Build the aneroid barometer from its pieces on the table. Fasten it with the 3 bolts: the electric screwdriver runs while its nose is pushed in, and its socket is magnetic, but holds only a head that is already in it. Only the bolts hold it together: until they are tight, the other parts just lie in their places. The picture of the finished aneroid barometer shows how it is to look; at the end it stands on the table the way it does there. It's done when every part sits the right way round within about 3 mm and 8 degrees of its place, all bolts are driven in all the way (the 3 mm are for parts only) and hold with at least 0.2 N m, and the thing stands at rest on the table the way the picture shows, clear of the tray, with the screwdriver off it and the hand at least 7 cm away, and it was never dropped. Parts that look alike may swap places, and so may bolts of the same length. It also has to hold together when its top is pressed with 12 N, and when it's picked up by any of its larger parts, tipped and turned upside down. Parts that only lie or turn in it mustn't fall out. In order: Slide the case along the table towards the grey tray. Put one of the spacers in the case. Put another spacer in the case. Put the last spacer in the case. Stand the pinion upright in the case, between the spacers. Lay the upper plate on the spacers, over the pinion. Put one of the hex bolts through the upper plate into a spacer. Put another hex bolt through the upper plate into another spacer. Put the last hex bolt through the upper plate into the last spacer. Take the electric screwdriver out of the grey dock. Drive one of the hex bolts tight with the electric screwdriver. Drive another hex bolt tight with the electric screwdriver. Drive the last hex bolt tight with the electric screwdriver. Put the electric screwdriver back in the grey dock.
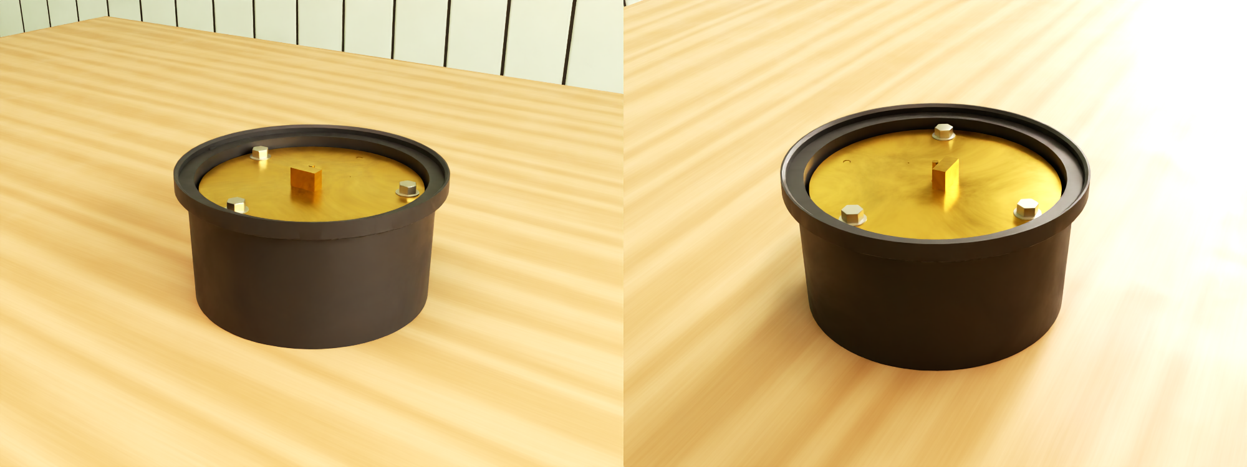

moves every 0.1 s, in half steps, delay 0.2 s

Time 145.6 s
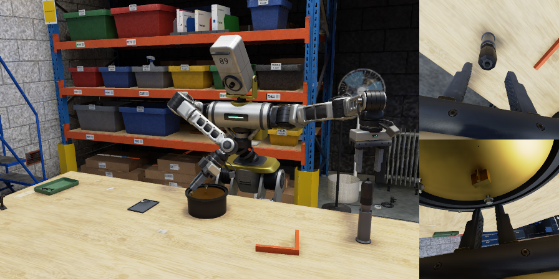C513 R479628585434575488519501402019e466551631 L622595521500600500400500491050e627556592

R431514528511496451500
R420524533513494444500
R416528534515494442500
R413530531516494439500
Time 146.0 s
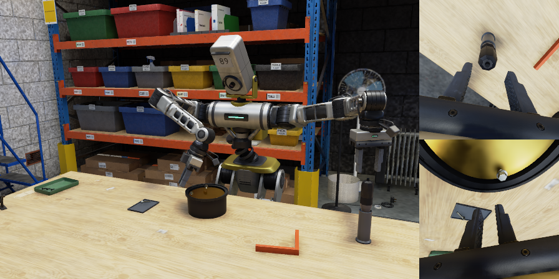C513 R468628590459591492522501402019e448549639 L622595521500600500400500491050e627556592

R413532529516494439500
R412532527517492441500
R410532528517492441500
R414532528518492445500
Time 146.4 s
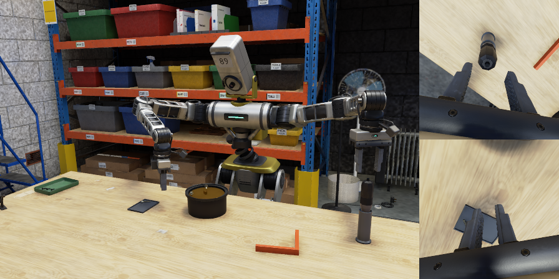C513 R447635597509600504528501404019e422563662 L622595521500600500400500491050e627556592

R421530531517492449500
R433526527514494454500
R444522522512496463500
R455516517509496473500
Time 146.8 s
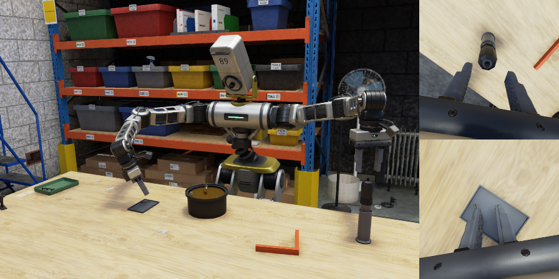C513 R429642603546588516532500405019e420576663 L622595521500600500400500491050e627556592

R472510510506496484500
R487506506504498493500
hold
hold
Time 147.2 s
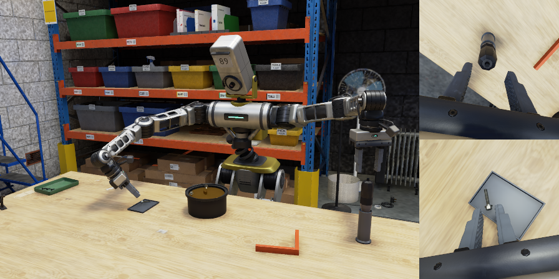C513 R423644606558579521535500406019e426583656 L622595521500600500400500491050e627556592

hold
hold
hold
hold
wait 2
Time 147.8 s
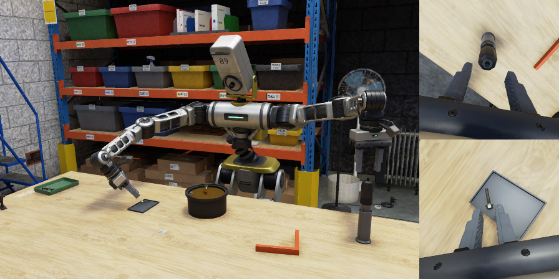C513 R423644606557579521535500406019e426583655 L622595521500600500400500491050e627556592

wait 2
R502502499
R504506499
R511516501500498500500
R518524505
R519528509
R519528509
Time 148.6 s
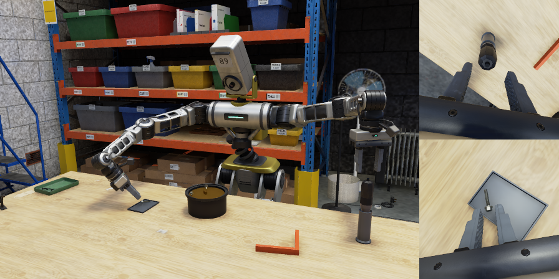C513 R425647606557579522536500407019e425584656 L622595521500600500400500491050e627556592

R514520504
R507510502
R502504501
R504504501
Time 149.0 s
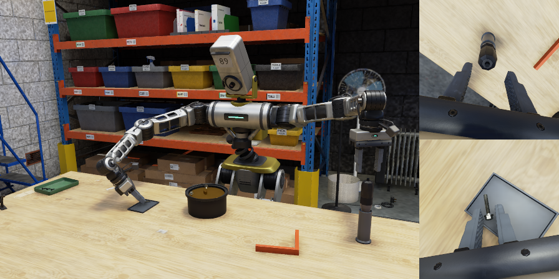C513 R428651607557579522535500406019e424585659 L622595521500600500400500491050e627556592

R504504501500500500481
hold
R503504497
hold
hold
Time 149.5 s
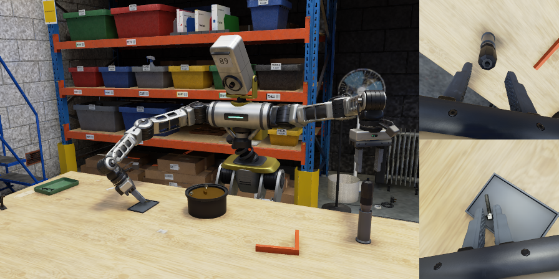C513 R428651608557579522535501406013e424585659 L622595521500600500400500491050e627556592

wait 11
R500500500
R500492500
R505480496499496502500e495478504
R515472494496492507500
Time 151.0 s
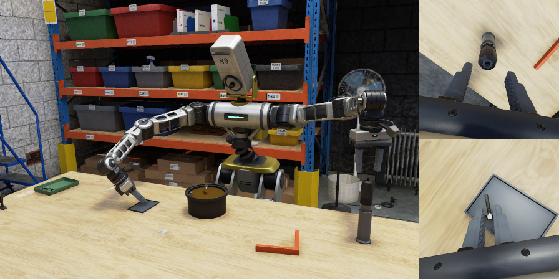C513 R428651607557579522535500406013e423585659 L622595521500600500400500491050e627556592

R532464487492482517500
R546456481488472524500
R566450475483466530500
R579448471478462531500
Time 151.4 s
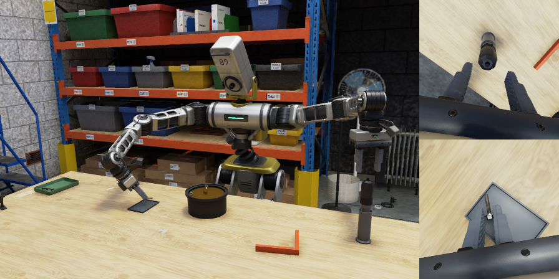C513 R433645605547585524545500411013e422576661 L622595521500600500400500491050e627557592

R581444471474460532500
R577442472473458530500
R577444470470458527500
R580444467467458524500
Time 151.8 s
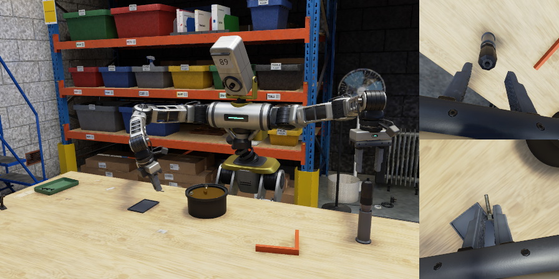C513 R450633599519597518568500427013e424564659 L622595521500600500400500491050e627557592

R581446469465460522500
R581448469464460521500e526452482
R579454469463458517500
R581462469460458513500
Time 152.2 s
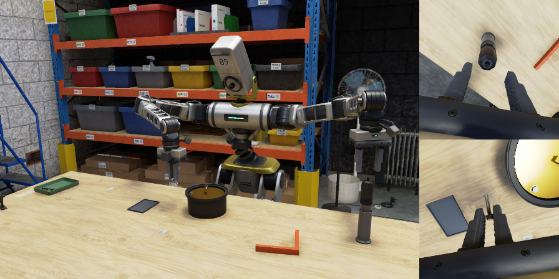C513 R467621593498600495588500452013e429554655 L622595521500600500400500491050e627556592

R578474468459460510500
R576482466458460508500
R576490466457460504500
R576494468459458501500
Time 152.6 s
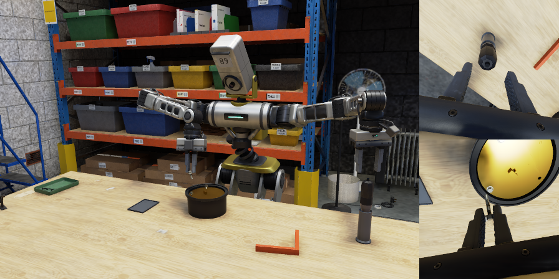C513 R482614587494595468597499478013e433550652 L622595521500600500400500491050e627556592

R568500470462462498500
R559506475465466495500
R545520481474474495500e499528488
R528534488484484496500
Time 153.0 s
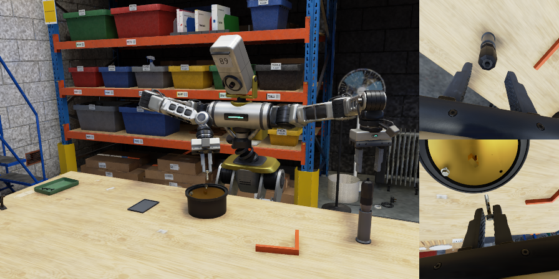C513 R500613579508579439599499511013e435553648 L622595521500600500400500491050e627556592

R512544492491492498500
R503548495
R501542498
R502532501
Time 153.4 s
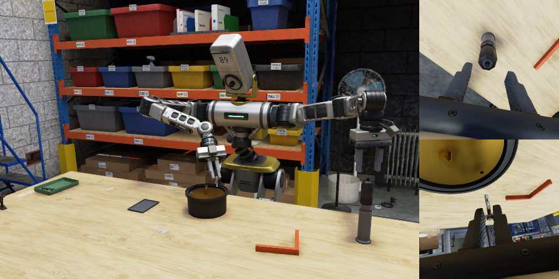C513 R505619577517571432598498522013e435559646 L622595521500600500400500491050e627556592

R501520502
R500512500
hold
R500502500
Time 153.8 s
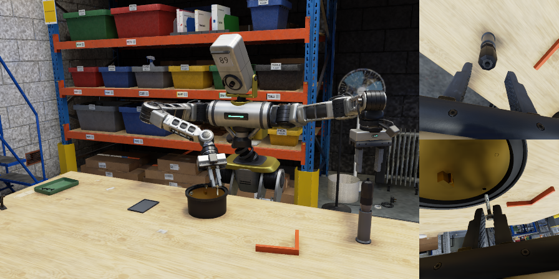C513 R505627577517571432598498522013e435564645 L622595521500600500400500491050e627556592

hold
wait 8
R500502500501500502500
R500504500
R500504500502500501500
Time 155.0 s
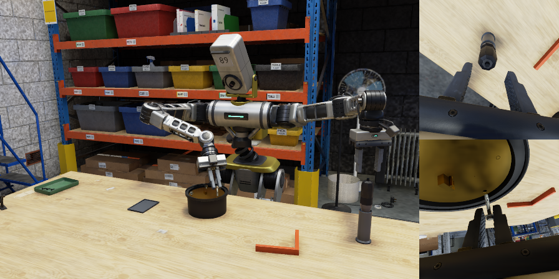C513 R505627576516571432598499522013e435565645 L622595521500600500400500491050e627556592

R500504500
R500506500
R500508500
R500508500
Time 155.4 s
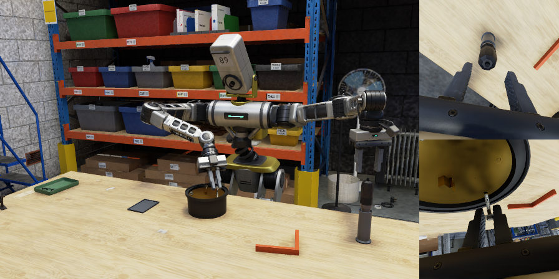C513 R505628576516572433598499522013e436565644 L622595521500600500400500491050e627556592

R500508500
R500506500
hold
hold
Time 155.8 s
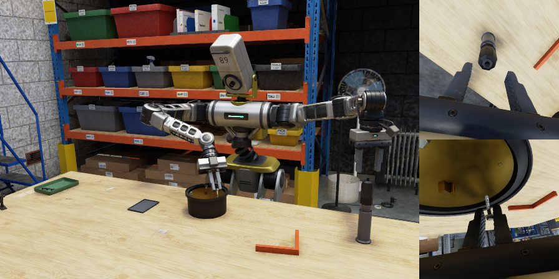C513 R505630576516572432598499522013e436566644 L622595521500600500400500491050e627556592

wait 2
R498502501
R498506501
R498510501
R500510500
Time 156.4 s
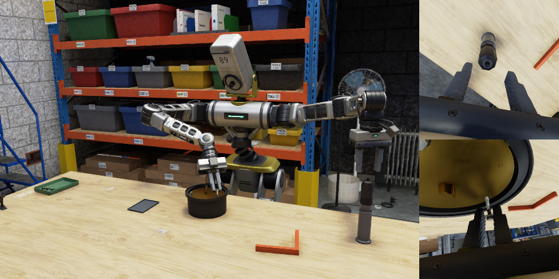C513 R505630576516572432598499522013e436566644 L622595521500600500400500491050e627556592

R500510500
R501510502
R501510502
R500508500
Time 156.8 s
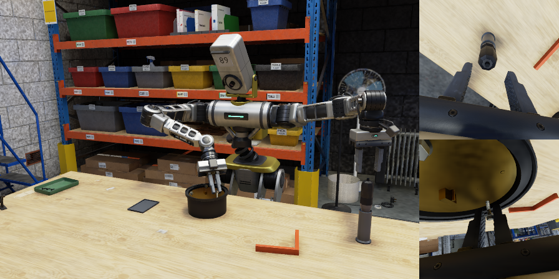C513 R505632576516572432598499522013e436568644 L622595521500600500400500491050e627556592

R500506500
R500504500
hold
hold
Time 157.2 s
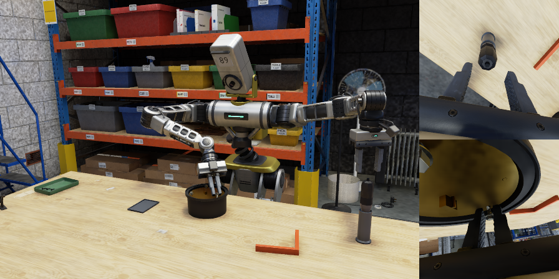C513 R505634577516572432598499522013e436569644 L622595521500600500400500491050e627556592

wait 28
R500500500500500500514 L500504500
R500500500500500500506 L502512499
R498498501 L502520499
R498490501 L500522500
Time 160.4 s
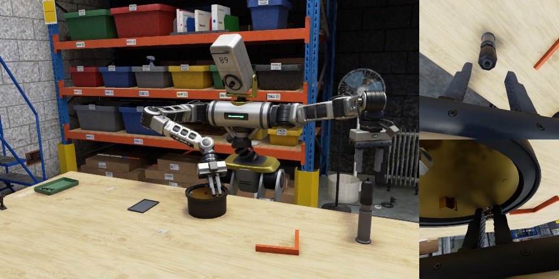C513 R505634577516572432598499522026e436569644 L622596521500600500400500491050e628556592

R497482503502500499500 L501514502
R490474509504500501500 L501506502
R475474524509500502500
R457480539514500504500
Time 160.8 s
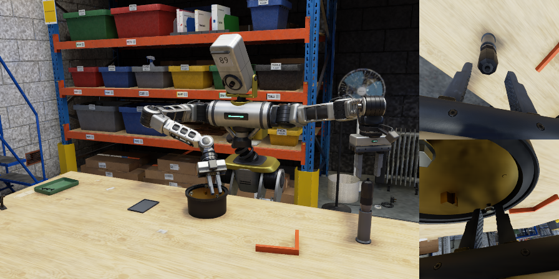C513 R504632577516573433598499522019e435566645 L622599522500600500400500491050e629557592

R439484550520500505500
R429484558524500506500
R425484559525500507500
R423486559527500507500e471460566
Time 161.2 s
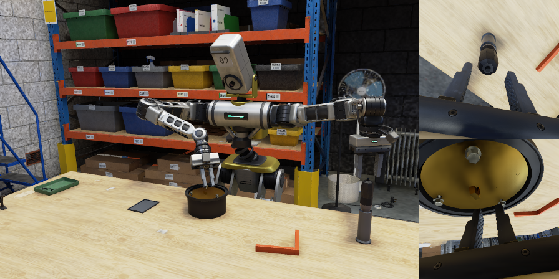C513 R494627586514580442598499522019e427557655 L622599522500600500400500491050e629557592

R425486559527500507500
R426486562527500507500
R424488563529500506500
R421488566529500506500
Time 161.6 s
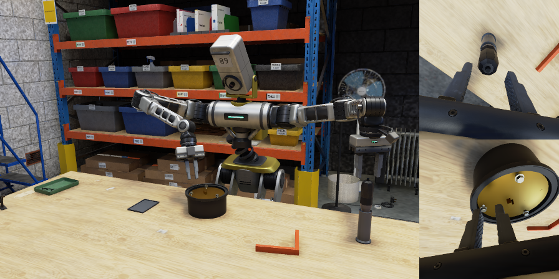C513 R478623599510590458598499522019e421551670 L622600522500600500400500491050e629558592

R421486566527500507500
R424484569527500507500e484498563
R424484569527500509500
R423486567527500509500
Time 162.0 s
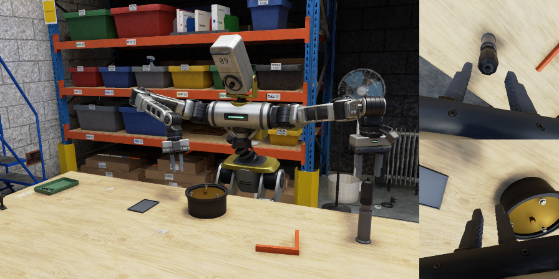C513 R462620613506597477598499522019e416551685 L622599522500600500400500491050e629558592

R432490561525500507500
R446492551522500504500
R462494534516500504500
R478498519509500504500e496510509
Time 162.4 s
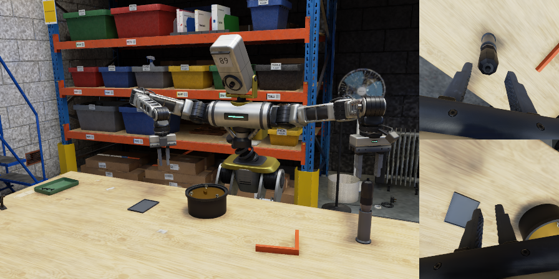C513 R447617627502600495597499522019e414553695 L622599522500600500400500491050e629558592

R490500507
hold
hold
hold
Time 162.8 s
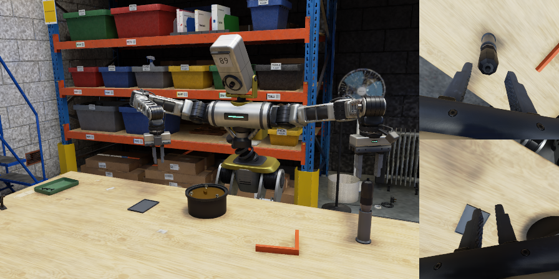C513 R443617631500600500597499522019e413555697 L622599522500600500400500491050e629558592

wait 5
L500504500
L502510499
L504528501
L502546501
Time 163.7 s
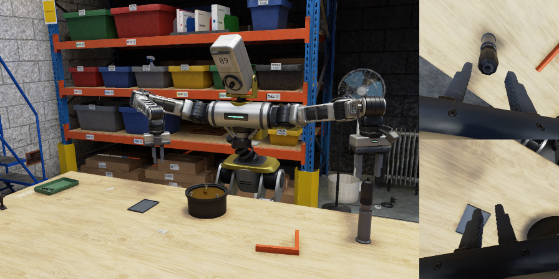C513 R443617631500600500597500522019e413554696 L622600522500600500400500491050e629558592

L501558502
L499564502
L498564501
L499558498
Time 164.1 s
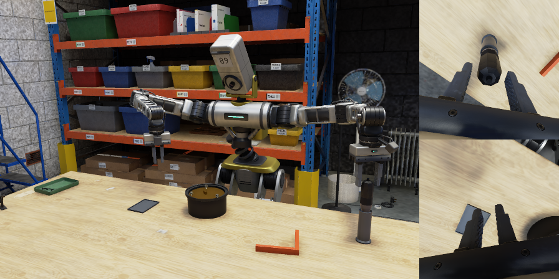C513 R443617631500600500597500522019e413554696 L623610522500600500400500491050e632563594

L501542498
L501524498
L502510499
hold
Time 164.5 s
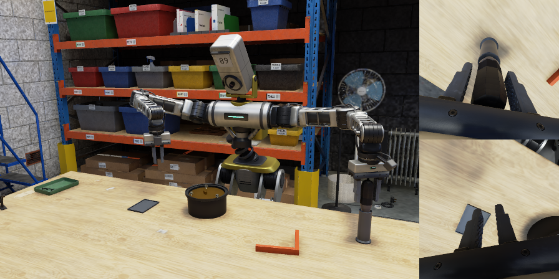C513 R443617631500600500597500522019e413554696 L623621522500600500400500491050e632566593

hold
L500500500500500500460
L500500500500500500460
L500500500500500500490
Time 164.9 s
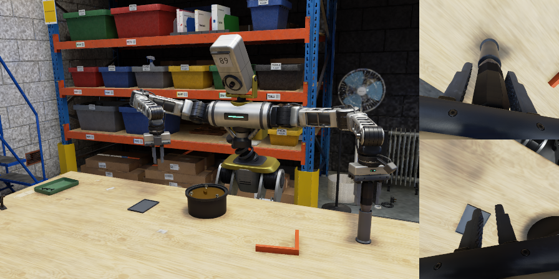C513 R443617631500600500597500522019e413554696 L623622522500600500400500491047e632566593

L500500500500500500490
L500500500500500500490
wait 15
L502496499
L502490501
L502472501
L501448502
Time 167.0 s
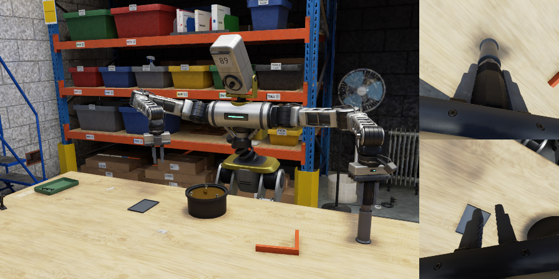C513 R443617631500600500597500522019e414554696 L623622522500600500400500491034e632566593

L498426499
L497412497
L497410497
L498416499
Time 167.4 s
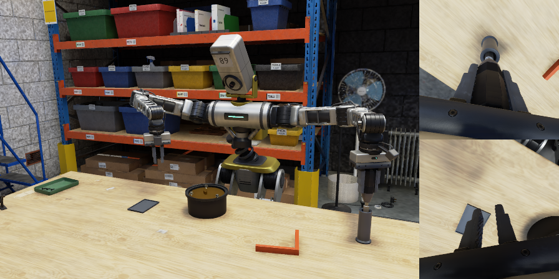C513 R443617631500600500597500522019e413554696 L623607521500600500400500491034e631561593

L493438504
L488462510e497480505
L471482521
L447492534
